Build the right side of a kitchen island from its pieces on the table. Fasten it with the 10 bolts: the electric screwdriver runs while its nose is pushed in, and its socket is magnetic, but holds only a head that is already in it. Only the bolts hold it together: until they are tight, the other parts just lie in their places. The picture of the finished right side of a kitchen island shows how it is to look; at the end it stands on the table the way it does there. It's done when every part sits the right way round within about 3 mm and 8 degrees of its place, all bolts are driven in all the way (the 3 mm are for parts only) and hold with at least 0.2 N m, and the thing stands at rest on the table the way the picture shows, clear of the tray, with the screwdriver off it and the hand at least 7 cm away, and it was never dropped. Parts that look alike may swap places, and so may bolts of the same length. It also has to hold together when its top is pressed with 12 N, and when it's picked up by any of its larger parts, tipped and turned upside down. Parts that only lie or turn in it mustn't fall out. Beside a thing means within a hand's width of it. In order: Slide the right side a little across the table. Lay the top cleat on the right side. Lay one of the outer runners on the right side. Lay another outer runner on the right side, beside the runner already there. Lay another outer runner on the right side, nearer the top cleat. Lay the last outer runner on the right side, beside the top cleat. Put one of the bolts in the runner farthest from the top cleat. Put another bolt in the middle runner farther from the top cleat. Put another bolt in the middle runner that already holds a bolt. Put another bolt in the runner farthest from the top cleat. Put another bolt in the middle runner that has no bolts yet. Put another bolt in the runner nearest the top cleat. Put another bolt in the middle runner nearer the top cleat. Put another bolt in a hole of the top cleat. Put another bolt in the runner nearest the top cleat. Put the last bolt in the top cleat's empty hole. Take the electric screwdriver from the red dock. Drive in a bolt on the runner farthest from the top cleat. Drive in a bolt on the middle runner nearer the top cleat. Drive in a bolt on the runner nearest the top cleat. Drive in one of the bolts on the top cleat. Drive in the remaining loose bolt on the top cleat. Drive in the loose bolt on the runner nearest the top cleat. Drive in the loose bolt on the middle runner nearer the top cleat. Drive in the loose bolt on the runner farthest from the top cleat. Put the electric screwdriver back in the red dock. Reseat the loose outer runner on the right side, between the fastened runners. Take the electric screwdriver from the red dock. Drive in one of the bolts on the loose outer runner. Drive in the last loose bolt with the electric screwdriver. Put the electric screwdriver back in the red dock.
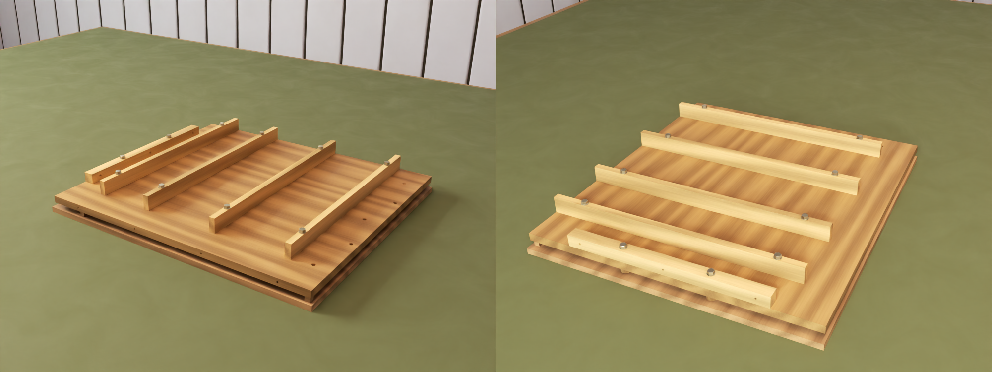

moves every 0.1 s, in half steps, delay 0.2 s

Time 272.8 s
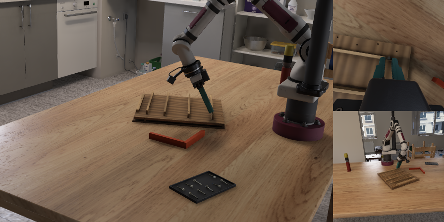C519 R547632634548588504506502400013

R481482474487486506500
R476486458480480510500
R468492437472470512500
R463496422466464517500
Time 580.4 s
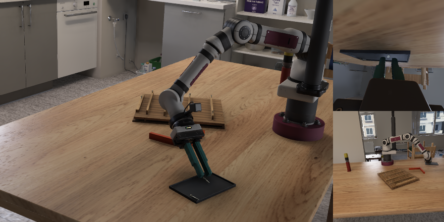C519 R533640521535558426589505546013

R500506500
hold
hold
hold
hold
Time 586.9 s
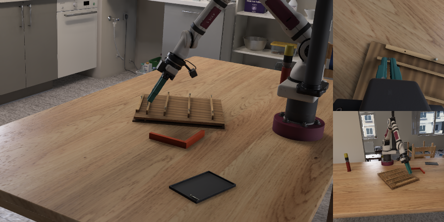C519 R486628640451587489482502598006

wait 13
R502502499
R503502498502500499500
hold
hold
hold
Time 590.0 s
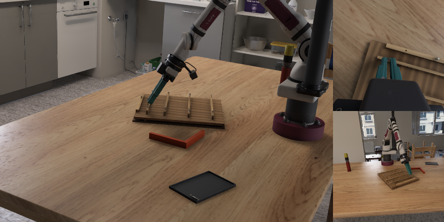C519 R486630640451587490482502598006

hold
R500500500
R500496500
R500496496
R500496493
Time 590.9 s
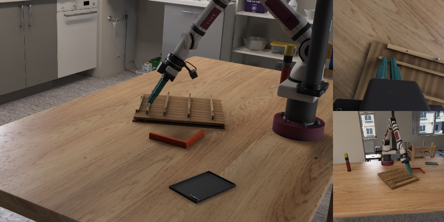C519 R486629639452587490482502598006

hold
hold
R500502500
R500506500
R500508500
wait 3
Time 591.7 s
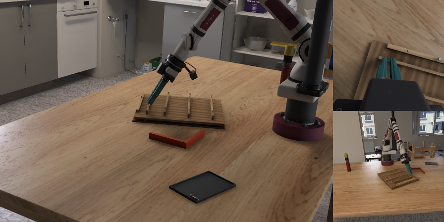C519 R486630639452587490482502598006

R500500500
hold
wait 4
R500502500
R500504500
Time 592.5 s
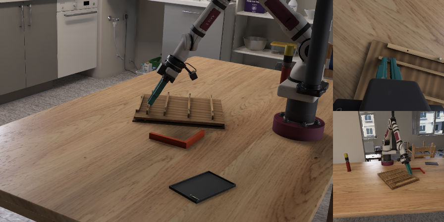C519 R486630639452587490482502598006

R500508500
R497510499
R497512499
R498510501
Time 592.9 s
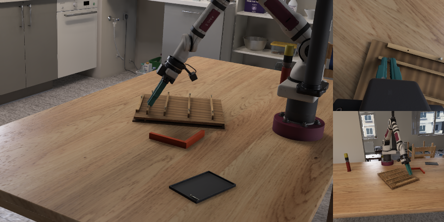C519 R486632639452587490483502598006

R500508500
R500504500
hold
hold
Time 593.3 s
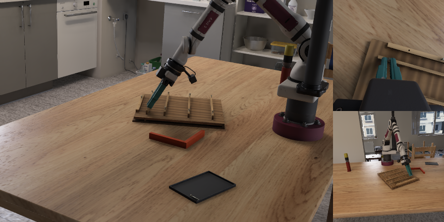C519 R486633639451587490482502598006

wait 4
R500504500
hold
R500504500
hold
hold
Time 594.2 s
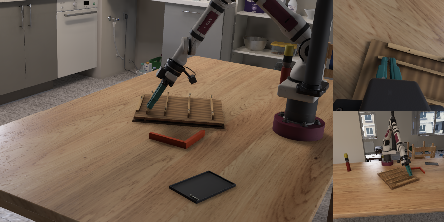C519 R486634639451587490482502598006

hold
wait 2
R500502500
R500498500
hold
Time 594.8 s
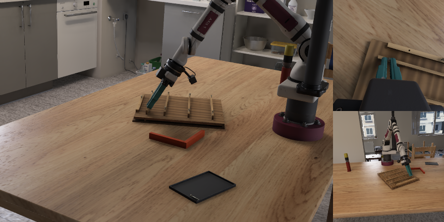C519 R486634639451587490482501598006

R502498499
R503498501
hold
hold
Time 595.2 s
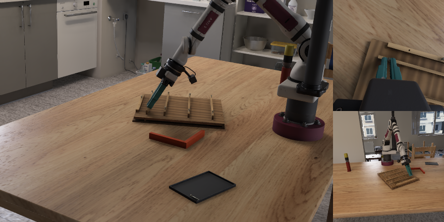C519 R486633639451587490482501598006

hold
hold
hold
hold
hold
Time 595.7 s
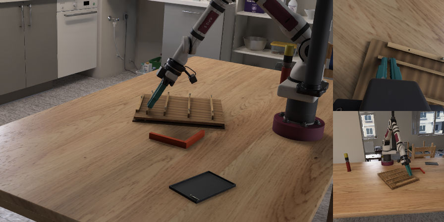C519 R486633639451587490482502598006

R498500501
hold
hold
hold
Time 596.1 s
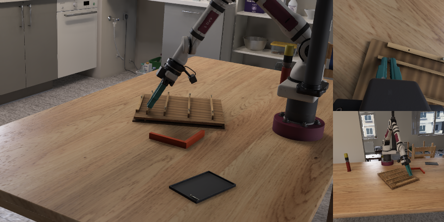C519 R486633639452587490482502598006

hold
hold
hold
hold
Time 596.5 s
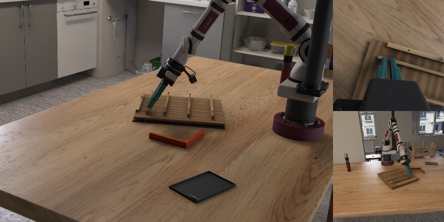C519 R486633639451587490482502598006

hold
R500502500
R500506500
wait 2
R500502500
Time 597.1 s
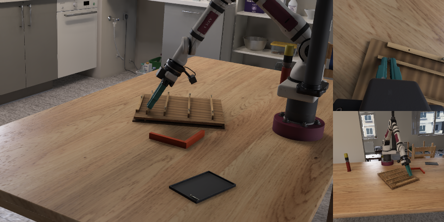C519 R486634639451587490482502598006

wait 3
R500502500500500500515
R500500500500500500507
hold
hold
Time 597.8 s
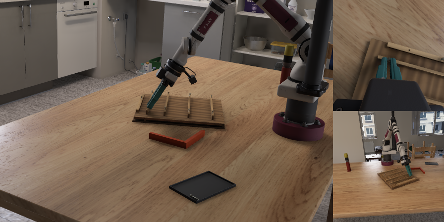C519 R486634639451587490482502598015

hold
hold
hold
hold
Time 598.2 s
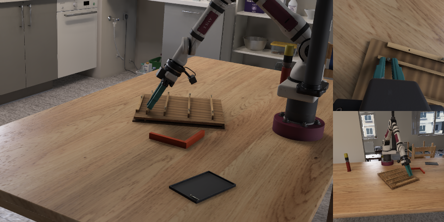C519 R486634639451587490482502598013

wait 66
R500498500
R500496500
R503492501
R506488501
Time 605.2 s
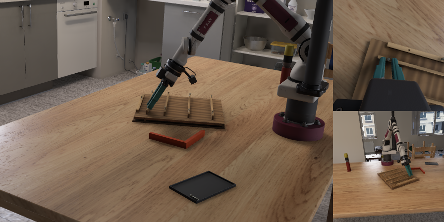C519 R486633639451587490482502598013

R505484497
R505482490500498500500
R503486475500496500500
R499490456499492498500
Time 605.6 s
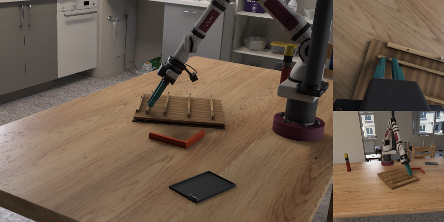C519 R487631639451587490482502598013

R494496433499490498500
R491500414499488498500
R490504400500486500500
R492504392500484500500
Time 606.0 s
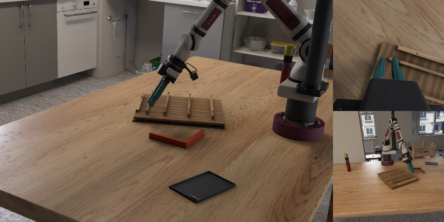C519 R486629628453587487477502597013

R496502387499484498500
R498502386499484498500
R500502387499484498500
R503502387499484498500
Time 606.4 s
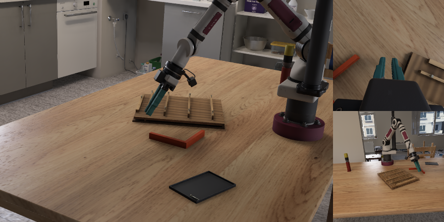C519 R486630606455588483467501594013

R506502388499484498500
R508502387499484498500
R512504387499484498500
R517504386499484498500
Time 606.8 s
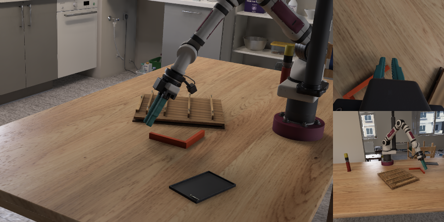C519 R487631583458588479457501590013

R519504387499484498496
R522504388497486499500
R526504390497486499500
R527504392500484500497
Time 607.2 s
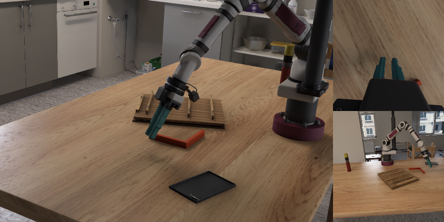C519 R490632560462589475448501585012

R531506391499484498500
R534504392497486499500
R538504394497486499500
R542504396499484498500
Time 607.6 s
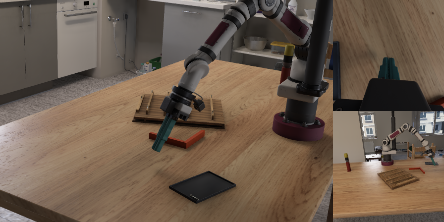C519 R496633537465589471439502580000

R544502397499484498500
R546504399499486498500
R548506402499486498500
R547508409497486499500
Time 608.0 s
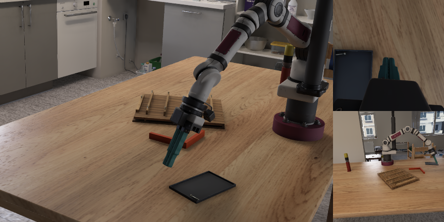C519 R505634516468589468432502573000

R543510421497488499500
R536512440497490499500
R525512461
R512510478499496498500
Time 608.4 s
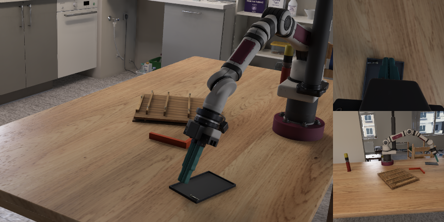C519 R514636498471590466426502567000

R505508490
hold
hold
hold
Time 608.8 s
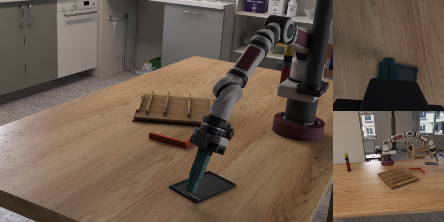C519 R517638494473590465424503565000

hold
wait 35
R498504501
R498510501500498500500
R498512501
